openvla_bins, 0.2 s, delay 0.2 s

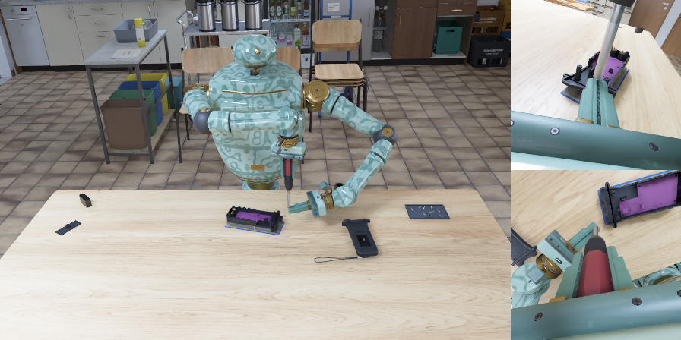R 119 14 1728, 4 88 48, -95 -12 30, 30. L 133 147 1804, -97 23 -1, -12 -47 87, 2. Base. Camera 1078, -4 -87 -48

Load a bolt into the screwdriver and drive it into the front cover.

128 129 129 128 128 128 0 128 128 128 128 128 128 0 128 128 128
